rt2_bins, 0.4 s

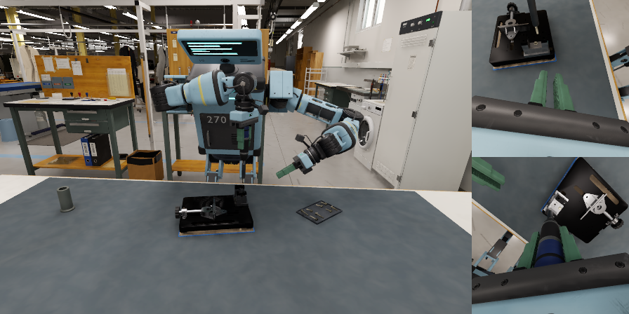R 467 94 1011, 0 0 -100, 86 -51 0, 31. L 428 232 884, 7 -83 -55, -97 8 -24, 12. Base. Camera 1337 122 1271, -94 -6 -33, -7 100 1

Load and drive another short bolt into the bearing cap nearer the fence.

0 137 123 96 128 128 128 255 141 201 114 216 108 84 227 128 128 128
